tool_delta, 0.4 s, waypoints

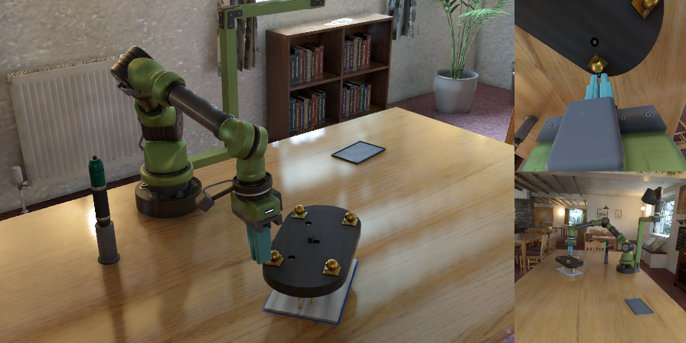R -4 590 933, 9 100 0, 51 -4 -86, 6. Camera 718, -1 42 91, 100 2 0

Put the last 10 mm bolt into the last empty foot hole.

R500499503500500500494
